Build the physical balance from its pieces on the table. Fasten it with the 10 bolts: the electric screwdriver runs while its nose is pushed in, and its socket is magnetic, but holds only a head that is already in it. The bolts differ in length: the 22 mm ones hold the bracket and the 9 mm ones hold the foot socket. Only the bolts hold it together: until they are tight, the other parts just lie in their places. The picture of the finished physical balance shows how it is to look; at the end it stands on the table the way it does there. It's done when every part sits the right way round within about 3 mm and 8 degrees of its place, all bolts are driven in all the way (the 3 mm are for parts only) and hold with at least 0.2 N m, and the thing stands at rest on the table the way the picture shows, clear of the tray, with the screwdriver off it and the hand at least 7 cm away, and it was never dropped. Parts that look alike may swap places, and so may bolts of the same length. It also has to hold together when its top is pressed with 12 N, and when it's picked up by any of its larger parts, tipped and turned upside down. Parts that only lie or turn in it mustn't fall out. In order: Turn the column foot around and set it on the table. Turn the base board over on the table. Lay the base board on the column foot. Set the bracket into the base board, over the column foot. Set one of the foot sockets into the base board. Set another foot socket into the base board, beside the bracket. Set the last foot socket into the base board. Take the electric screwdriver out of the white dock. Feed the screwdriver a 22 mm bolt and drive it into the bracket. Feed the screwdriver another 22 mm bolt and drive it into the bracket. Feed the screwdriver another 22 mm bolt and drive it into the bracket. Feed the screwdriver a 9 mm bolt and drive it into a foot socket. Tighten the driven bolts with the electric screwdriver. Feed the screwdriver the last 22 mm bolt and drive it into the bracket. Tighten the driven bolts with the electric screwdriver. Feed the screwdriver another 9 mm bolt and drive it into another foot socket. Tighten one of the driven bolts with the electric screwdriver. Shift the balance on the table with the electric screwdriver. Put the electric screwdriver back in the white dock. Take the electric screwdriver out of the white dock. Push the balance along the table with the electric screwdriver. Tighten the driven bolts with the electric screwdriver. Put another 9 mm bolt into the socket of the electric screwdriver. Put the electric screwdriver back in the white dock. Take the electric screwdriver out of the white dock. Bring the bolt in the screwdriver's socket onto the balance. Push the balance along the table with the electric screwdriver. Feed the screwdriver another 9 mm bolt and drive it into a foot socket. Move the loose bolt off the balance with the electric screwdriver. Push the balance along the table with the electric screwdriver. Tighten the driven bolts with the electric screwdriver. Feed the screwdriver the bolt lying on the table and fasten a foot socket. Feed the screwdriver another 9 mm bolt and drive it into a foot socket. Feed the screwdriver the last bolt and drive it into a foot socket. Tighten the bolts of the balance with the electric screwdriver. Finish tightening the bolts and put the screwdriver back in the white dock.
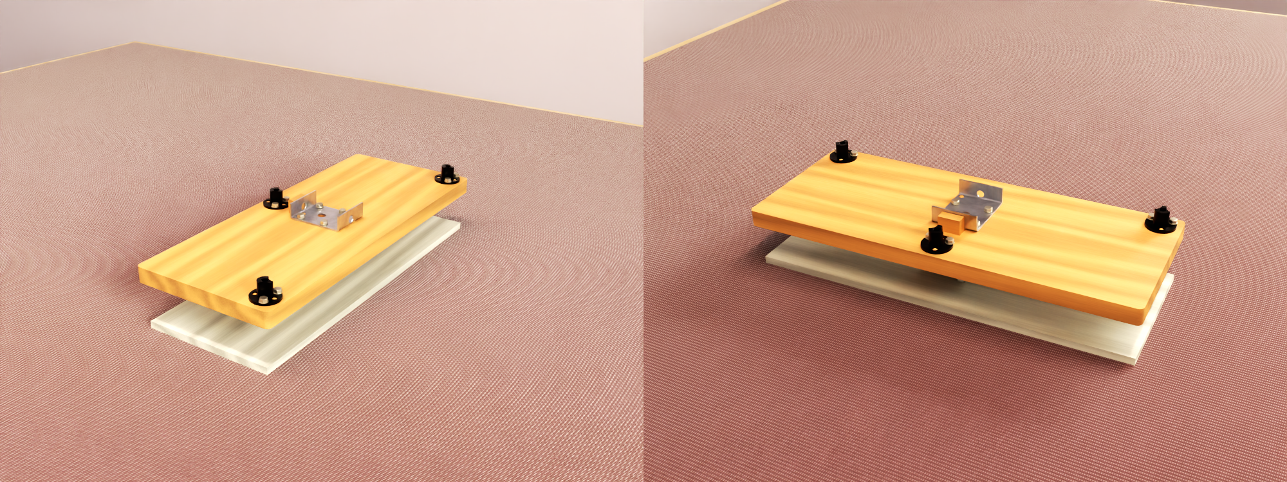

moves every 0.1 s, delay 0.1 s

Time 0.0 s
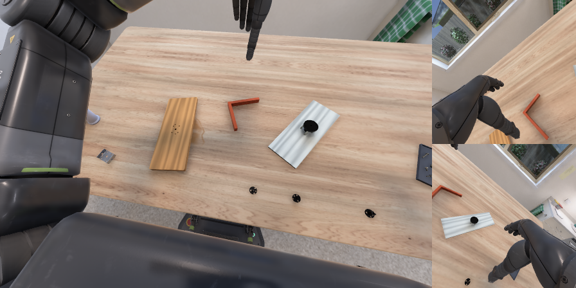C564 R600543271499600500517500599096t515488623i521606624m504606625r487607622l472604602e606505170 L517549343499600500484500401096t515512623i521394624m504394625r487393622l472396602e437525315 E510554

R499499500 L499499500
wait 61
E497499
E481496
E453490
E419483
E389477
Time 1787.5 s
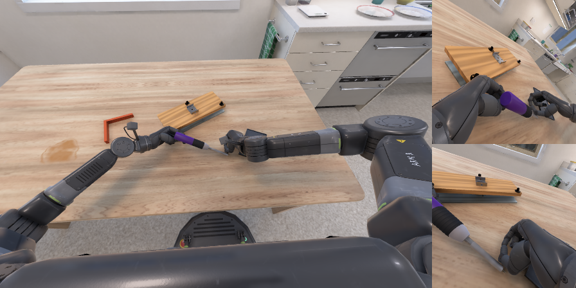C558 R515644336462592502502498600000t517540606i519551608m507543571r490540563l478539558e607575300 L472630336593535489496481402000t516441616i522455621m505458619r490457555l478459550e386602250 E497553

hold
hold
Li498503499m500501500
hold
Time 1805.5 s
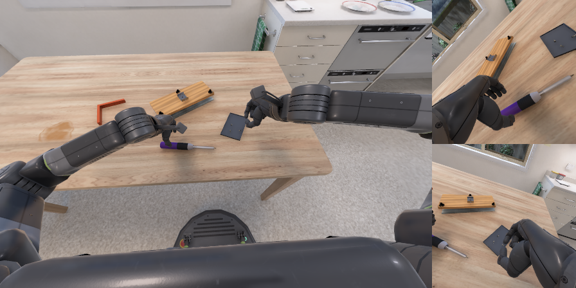C558 R526596333462592502502498600001t517535606i518559607m507543574r490540566l479539560e619546285 L456618331499600500497500400052t515487624i521419625m504420625r488419622l473417609e385586272 E497553

hold
hold
hold
hold
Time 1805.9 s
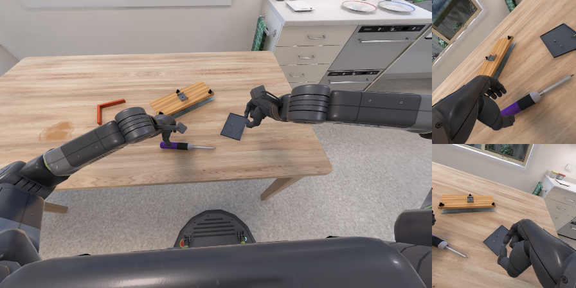C558 R526596333462592502502498600001t517535606i518559607m507543574r490540566l479539560e619546285 L456618331499600500497500400052t515487624i521419625m504420625r488419622l473417609e385586272 E497553

hold
hold
hold
hold
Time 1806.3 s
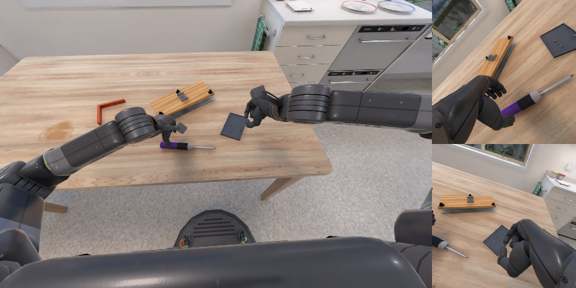C558 R526596333462592502502498600001t517535606i518559607m507543574r490540566l479539560e619546285 L456618331499600500497500400052t515487624i521419625m504420625r488419622l473417609e385586272 E497553

hold
hold
hold
hold
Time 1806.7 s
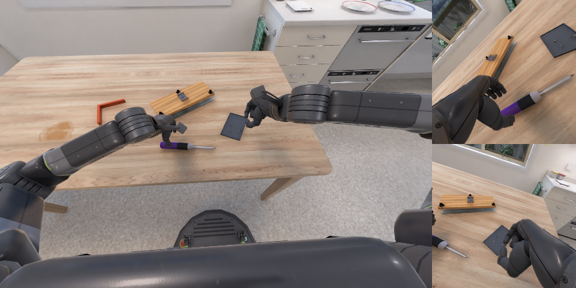C558 R526596333462592502502498600001t517535606i518559607m507543574r490540566l479539560e619546285 L456618331499600500497500400052t515487624i521419625m504420625r488419622l473417609e385586272 E497553

hold
L500500499
L500503499
L501508499
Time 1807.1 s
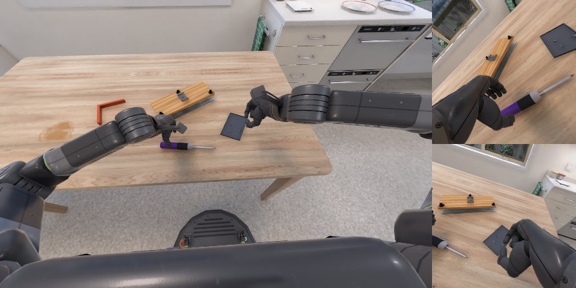C558 R526596333462592502502498600001t517535606i518559607m507543574r490540566l479539560e619546285 L456618331499600500497500400052t515487624i521419625m504420625r488419622l473417609e385586272 E497553

L502515499500501500500e500503497
L502520500
L501521500500501500500
L502520500
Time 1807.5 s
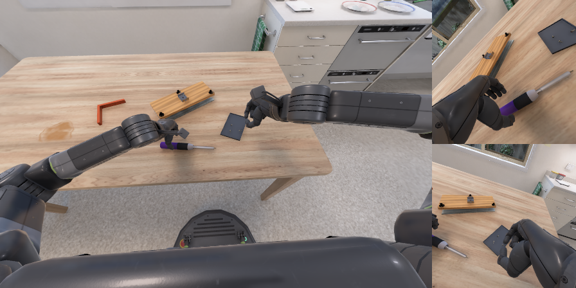C558 R526597333462592502502498600001t517535606i518559607m507543574r490540566l479539560e619546285 L456625331499600500496500400052t515487624i521419625m504420625r488419622l473417609e385587271 E497553

L501517500
L500515499
L500513499
L500512499
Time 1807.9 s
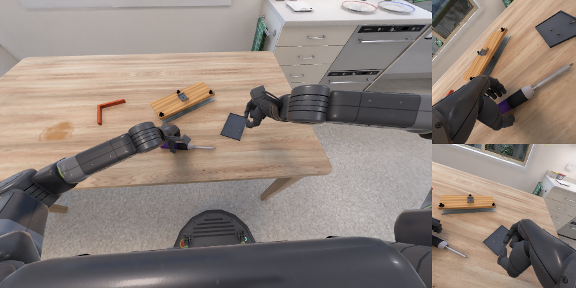C558 R526597333462592502502498600001t517535606i518559607m507543574r490540566l479539560e619546285 L457632331499600500495499400052t515487624i521419625m504420625r488419622l473417609e386590269 E497553

L500509499
L500505499
hold
hold
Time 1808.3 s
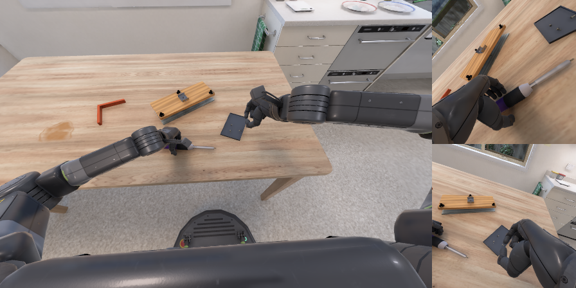C558 R526597333462592502502498600001t517535606i518559607m507543574r490540566l479539560e619546285 L457636331499600500495500400052t515487624i521419625m504420625r488419622l473417609e386592268 E497553

Lt500499500i500501500r500501500
Lt500494500i500505500m500505500r500505500l500504500
hold
Lt500495500i500505500m500505500r500505500l500504500
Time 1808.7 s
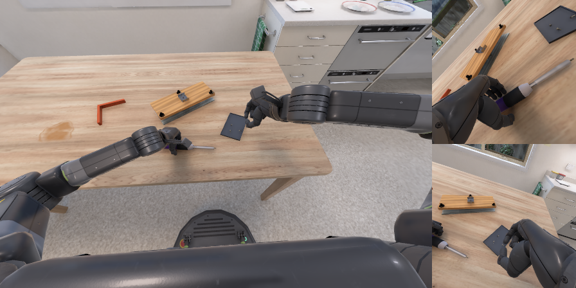C558 R526597333462592502502498600001t517535606i518559607m507543574r490540566l479539560e619546285 L457636331499600500495500400044t515482624i521423625m504424625r488423622l473421609e387592267 E497553

Lt500496500i500504500m500505500r500505500l500504500
Lt500496500i500504500m500505500r500505500l500504500
Lt500496500i500504500m500505500r500505500l500505500
Lt500496500i500504500m500505500r500505500l500505500
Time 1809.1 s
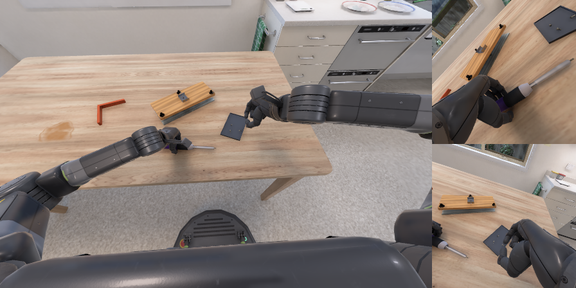C558 R526597333462592502502498600001t517535606i518559607m507543574r490540566l479539560e619546285 L457636331499600500495500400035t515478624i521428625m504429625r488428622l473425609e387592267 E497553

Lt500496500i500504500m500505500r500505500l500505500
Lt500496500i500504500m500505500r500505500l500505500
Lt500496500i500504500m500499500r500500499l500505500
L500498499t500501500i500504501m500499500r500499500l500505500
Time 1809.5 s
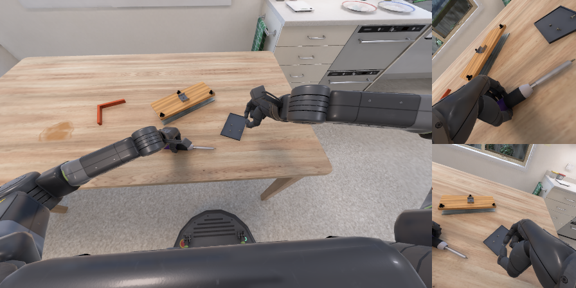C558 R526597333462592502502498600001t517535606i518559607m507543574r490540566l479539560e619546285 L457635331499600500495500400027t515475625i521433625m504433626r488433622l472431609e387592267 E497553

Lt500498499i500499500m500501499r500501500l500504500
Lt501486496i500505498m500505498r500502500
Lt502474492i500511496m500508498r500504499
Lt503468488i500515495m500509497r500505498
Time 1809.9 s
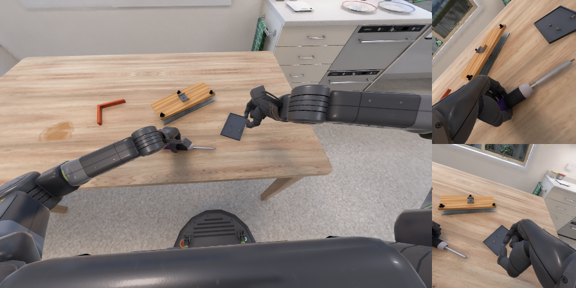C558 R526597333462592502502498600001t517535606i518559607m507543574r490540566l479539560e619546285 L457635331499600499495499400025t515474624i521434625m504433625r487432622l472436609e387592267 E497553

L499496500l500502499
L499492500t502470489i499515495m501509497
L500486499i499516495
L501479498
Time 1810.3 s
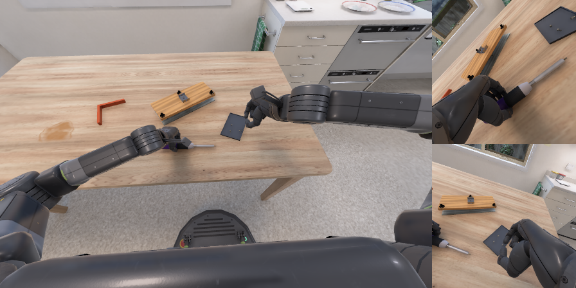C558 R526597333462592502502498600001t517535606i518559607m507543574r490540566l479539560e619546285 L457634331499600499495499400023t517472624i520433625m504434625r487434621l472438608e386592268 E497553

L501472498r501502500
L500468499t500471489e498487509
L500468500
L500468504r500503499
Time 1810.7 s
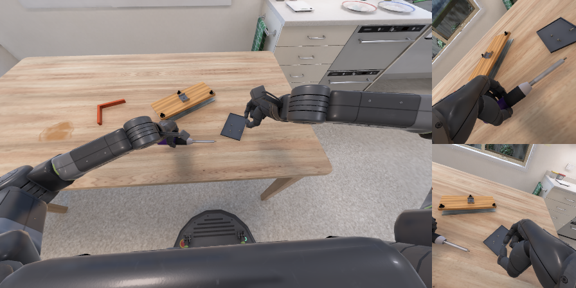C558 R526597333462592502502498600001t517535606i518559607m507543574r490540566l479539560e619546285 L457624331499600500495500400023t517472624i520433625m504434625r488434621l472438608e386589270 E497553

L501468508
L502466511t499471489
L503466512l501500500
L503467514r500502500
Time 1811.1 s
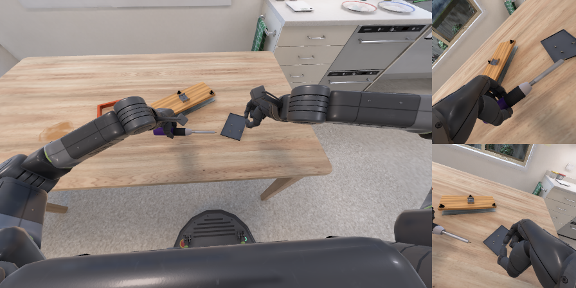C558 R526597333462592502502498600001t517535606i518559607m507543574r490540566l479539560e619546285 L457611334499600500495500400023t517472624i520433625m504434625r488434621l472438608e387584275 E497553

L502467515e506483516
L501465514
L501464513r500503499
R500499499 L502466512
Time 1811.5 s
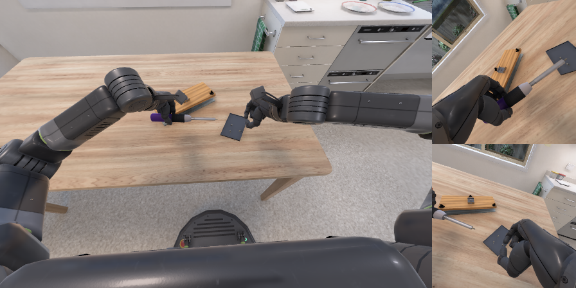C558 R525597333462592502502498600001t517535606i518559607m507543574r490540566l479539560e619546285 L458598340499600500495499400023t517472624i520433625m504434625r487434621l473437608e390578282 E497553

L502468513
L502473511t499471489
L501480507
L500488503l499500500
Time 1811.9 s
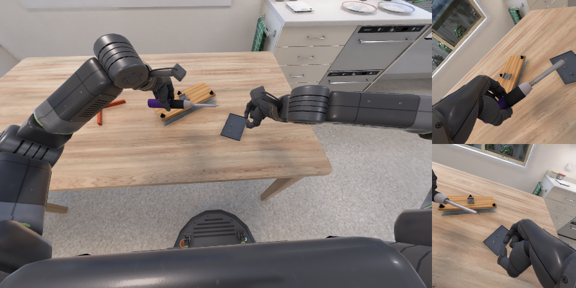C558 R526597333462592502502498600001t517535606i518559607m507543574r490540566l479539560e619546285 L459587345499600499495499400023t516472624i520433625m504434625r487434621l473437608e394571288 E497553

L500494501
Lt498472489
Ll500501500
Lr501503500
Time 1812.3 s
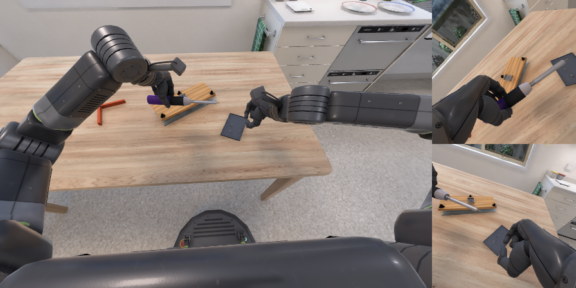C558 R526597333462592502502498600001t517535606i518559607m507543574r490540566l479539560e619546285 L459586346499600499495499400023t516472624i520433625m504434625r487434621l472437608e394571289 E497553

hold
hold
Lr500504499
hold
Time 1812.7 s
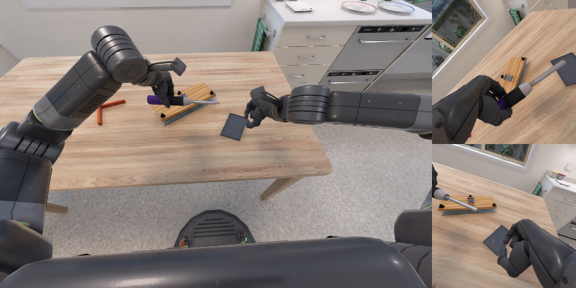C558 R526597333462592502502498600001t517535606i518559607m507543574r490540566l479539560e619546285 L459586346499600500495499400023t516472624i520433625m504434625r488434622l472437609e394571289 E497553

Ll501501500
hold
hold
Ll500501500
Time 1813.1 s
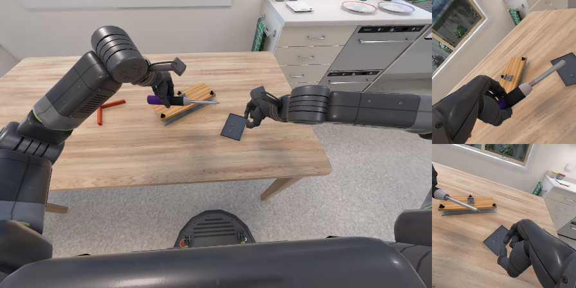C558 R526597333462592502502498600001t517535606i518559607m507543574r490540566l479539560e619546285 L459586346499600500495499400023t516472624i520433625m504434625r487434622l473437609e394571289 E497553

hold
hold
hold
hold
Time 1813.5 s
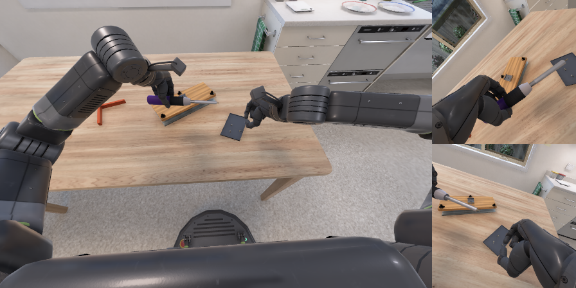C558 R526597333462592502502498600001t517535606i518559607m507543574r490540566l479539560e619546285 L459586346499600499495499400023t516472624i520433625m504434625r487434622l472437609e394571289 E497553

hold
hold
Lt498472489
hold
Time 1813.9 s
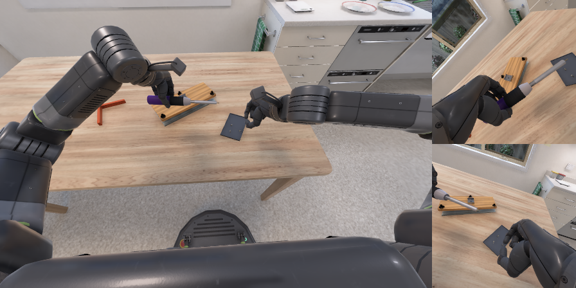C558 R526597333462592502502498600001t517535606i518559607m507543574r490540566l479539560e619546285 L459586346499600499495499400023t516472624i520433625m504434625r487434622l472437609e394571289 E497553

hold
hold
hold
Ll500502500
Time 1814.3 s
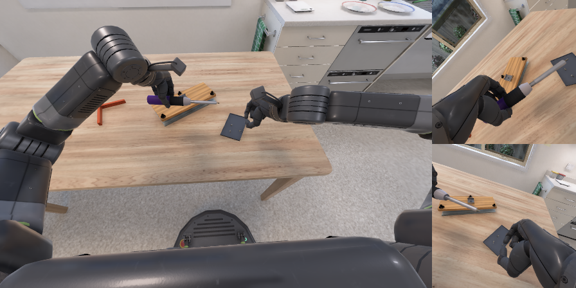C558 R526597333462592502502498600001t517535606i518559607m507543574r490540566l479539560e619546285 L459586346499600500495499400023t516472624i520434625m504434625r487434622l472437609e394571289 E497553

hold
hold
Ll500501500
hold
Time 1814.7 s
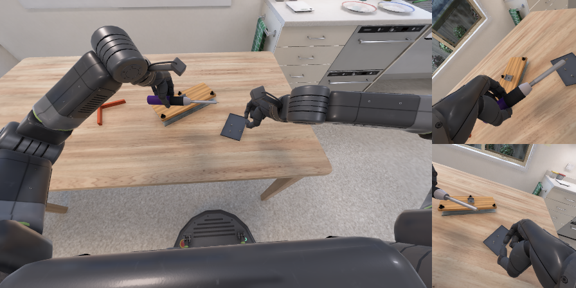C558 R526597333462592502502498600001t517535606i518559607m507543574r490540566l479539560e619546285 L459586346499600500495499400023t516472624i520434625m504434625r487434622l472438609e394571289 E497553

hold
hold
Ll501501500
hold
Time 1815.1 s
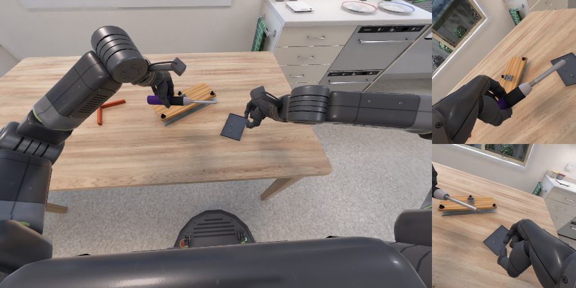C558 R526597333462592502502498600001t517535606i518559607m507543574r490540566l479539560e619546285 L459586346499600500495499400023t516472624i520434625m504434625r487434622l472437609e394571289 E497553

hold
hold
hold
Lm500508498 B501503500
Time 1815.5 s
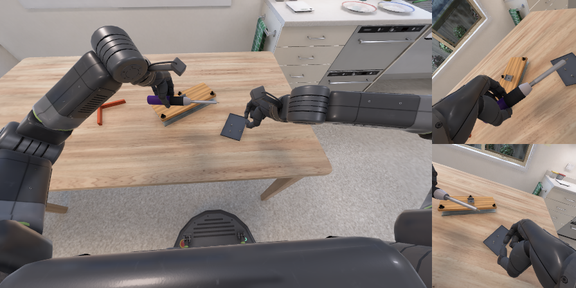C558 R526597333462592502502498600001t517535606i518559607m507543574r490540566l479539560e619546285 L459586346499600500495499400023t516472624i520434625m504434625r487434622l473437609e394571289 E497553

Lt497472490r501504499 B502509500
B504517500
L496499499500501499500 B507525500
Lt498471489 B509533500
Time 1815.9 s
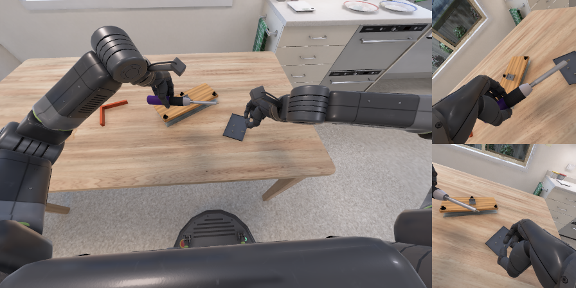C558 R522598336461592502502498600001t517535606i518559607m507543574r490540566l479539560e615547289 L456586349499600500495500400023t515473624i520434625m504435625r488434622l473437609e390572292 E497553

Ll500501499 B511540500
B513547500
Lt499471489i501515495l500502499 B514553500
B515558500
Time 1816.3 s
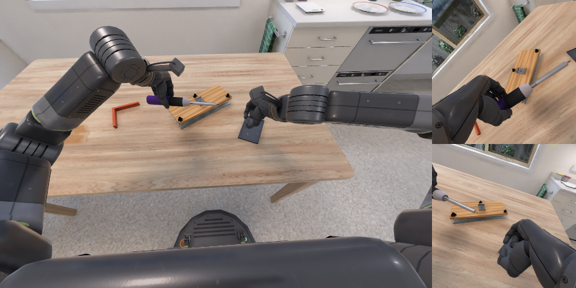C557 R519599336462592503503498600001t517535606i518559607m507543574r490540566l479539560e612549287 L453588349499600499494499400023t515473624i521434625m504435625r488434622l472437609e387573292 E497553

Li500515495 B516562500
B517564501
B518567500
B519568500
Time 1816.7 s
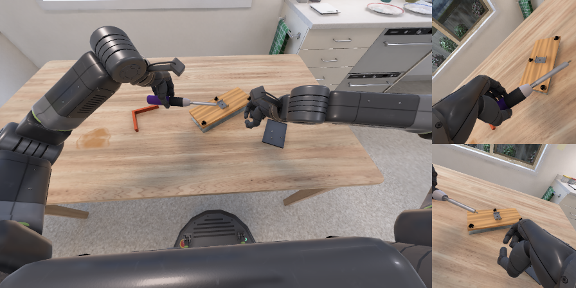C558 R518596336462592503503498600001t517535606i518559607m507543574r490540566l479539560e611546287 L451585349499600500493499400023t515473624i521435625m504435625r488434622l472437609e385571293 E497553

B518568500
Lt500471489 B518567501
B517566500
B517563500
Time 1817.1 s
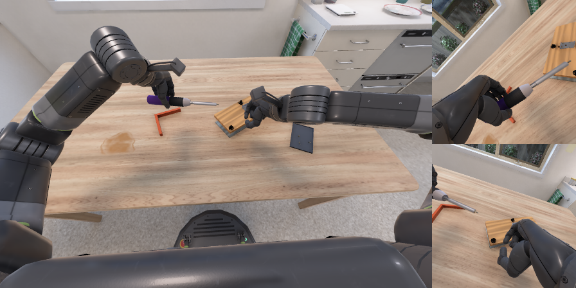C558 R519597337462592502502498600001t517535606i518559607m507543574r490540566l479539560e613547289 L453586350499600499494499400023t515473624i521434625m504435625r488434622l472437609e388571292 E497553

B516559500
B515555500
Lr500503499 B513550500
B511543500
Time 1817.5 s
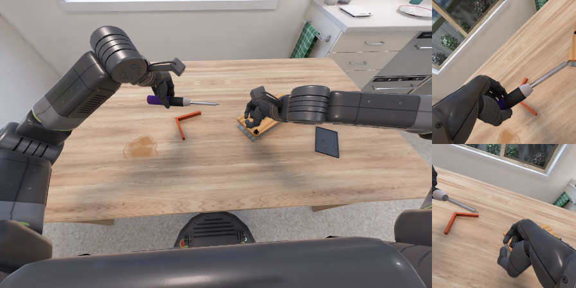C557 R524598334462592503504498600001t517535606i518559607m507543574r490540566l479539560e620547284 L458587348499600499493499400023t515473624i521434625m504435625r488434622l472437608e395572291 E497553

B510536500
B508529500
B505521500
B503512500
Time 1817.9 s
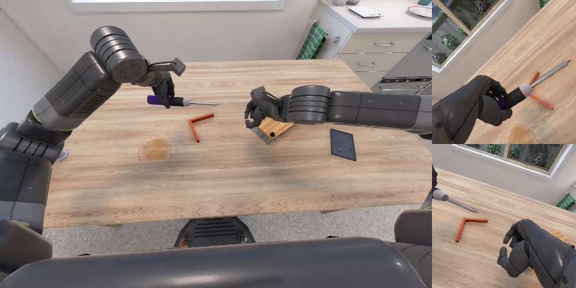C557 R527595334462592503503498600001t517535606i518559607m507543574r490540566l479539560e623545285 L461584347499600499494499400023t515473624i521434625m504435625r488434622l472437608e397570290 E497553

hold
hold
hold
hold
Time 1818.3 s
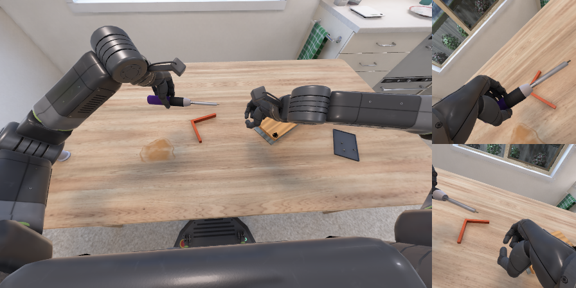C558 R530595330462592503503498600001t517535606i518559607m507543574r490540566l479539560e623545281 L464584343499600500494499400023t515473624i521434625m504435625r488434622l472437608e398570286 E497553

Lt500471489
hold
hold
hold
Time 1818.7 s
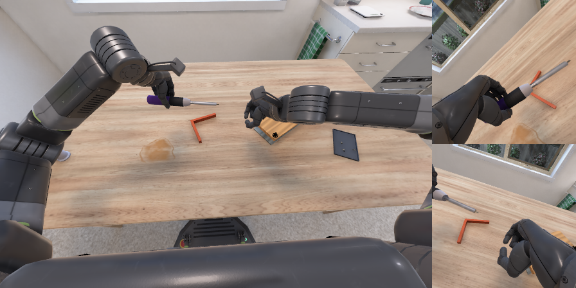C558 R529595330462592503503498600001t517535606i518559607m507543574r490540566l479539560e623545282 L463584343499600499494499400023t515473624i521434625m504435625r488434622l472437608e398570286 E497553

hold
hold
hold
hold
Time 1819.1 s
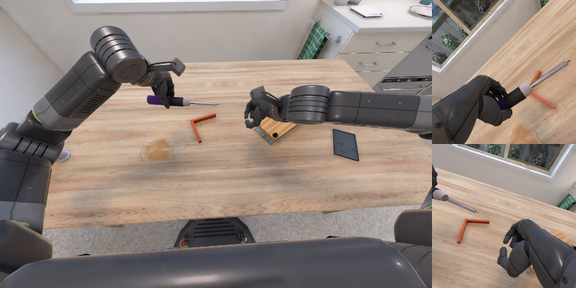C558 R529595330462592503503498600001t517535606i518559607m507543574r490540566l479539560e623545282 L463584343499600499494499400023t515473624i521434625m504435625r488434622l472437608e398570286 E497553

hold
Lt501471489
hold
hold
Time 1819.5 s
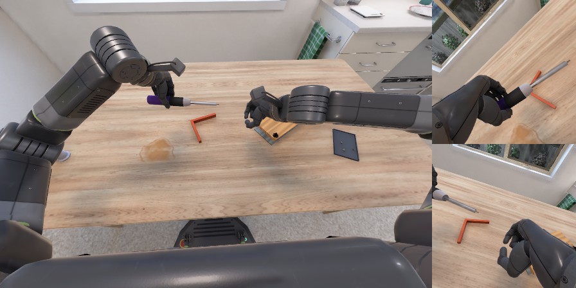C558 R529595330462592503503498600001t517535606i518559607m507543574r490540566l479539560e623545282 L463584343499600499494499400023t516473624i521434625m504435625r488434622l472438608e398570286 E497553

Lt500471489
hold
hold
hold
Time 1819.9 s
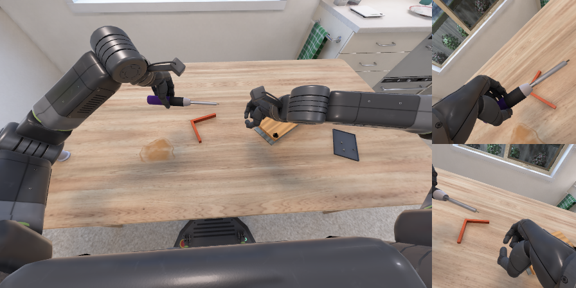C558 R529595330462592503503498600001t517535606i518559607m507543574r490540566l479539560e623545282 L463584343499600499494499400023t516473624i521434625m504435625r488434622l472438608e398570286 E497553

hold
hold
L497497498500500501500
L494497497500500502500
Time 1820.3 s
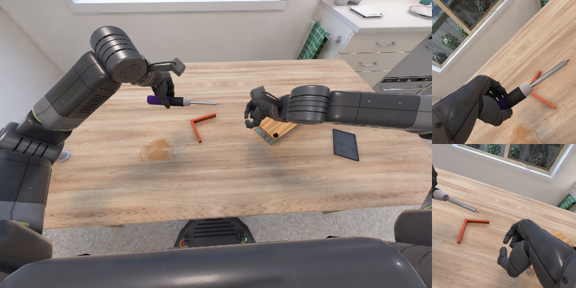C558 R529595330462592503503498600001t517535606i518559607m507543574r490540566l479539560e623545282 L463584343499600499494499400023t516473624i521434625m504435625r488434622l472438608e398570286 E497553

L487495496501501504500
L481493495501501507500
L473490493501501510500l501502500
L468489492501501512500
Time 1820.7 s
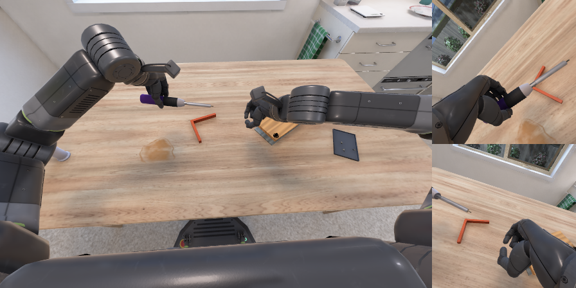C558 R529595330462592503503498600001t517535606i518559607m507543574r490540566l479539560e623545281 L455582342489599501493500400023t516473624i521434625m504435625r488434621l473438608e394567284 E497553

L464490491501502513500
L463491491501502514500
L463490490501501514500l500501500
L464488490502501514500
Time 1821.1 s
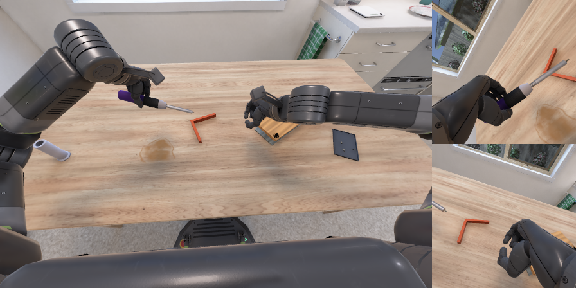C558 R529595330462592503503498600001t517535606i518559607m507543574r490540566l479539560e623545282 L440579338470596502491500400023t516473624i521434625m504435625r488434621l473438609e387563279 E497553

L464488490502502514500
L463489490501502514500
L463490490501501514500
L463490490501501514500r500502500
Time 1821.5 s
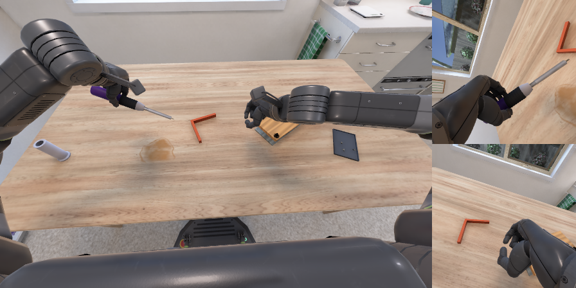C558 R529595330462592503503498600001t517535606i518559607m507543574r490540566l479539560e623545282 L426575335455589505488500401023t516473624i521434625m504435625r488434621l473438609e382560273 E497553

L463490490501502514500e483489475
L462490490501502514500
L462490490502501514500r500503499
L462490490502501514500r500504499
